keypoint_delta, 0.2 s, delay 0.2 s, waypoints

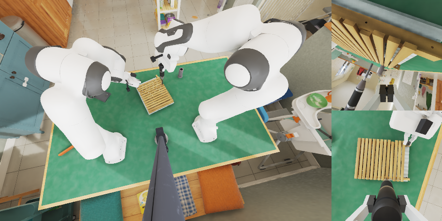R -30 619 572, -35 91 -21, -52 0 86, 36. L -226 779 565, 76 62 17, -48 38 79, 2. Camera 887, 0 93 36, 100 0 0

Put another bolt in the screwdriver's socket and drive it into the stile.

R508446509481499532518499470 L580512524532448513528450499
